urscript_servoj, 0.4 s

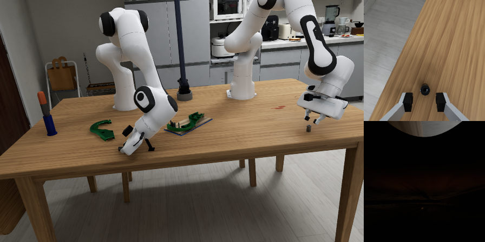R joints 17 47 0 101 -49 68 -32, 629 -313 19, -9 -76 -65, 99 -12 0, 35. L joints -26 34 6 116 50 43 -133, 620 492 55, 19 -54 -82, -94 -34 0, 35. Camera 1608 -130 519, -92 6 -38, 9 99 -7
servoj([0.2964, 0.8127, -0.0031, 1.7693, -0.8581, 1.1782, -0.5537]) # right
rq_move(144) # right
servoj([-0.4527, 0.5917, 0.1068, 2.0315, 0.8779, 0.7503, -2.3166]) # left
rq_move(143) # left

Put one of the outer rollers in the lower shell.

servoj([0.2968, 0.8136, -0.0032, 1.7722, -0.8593, 1.1748, -0.5507]) # right
rq_move(255) # right
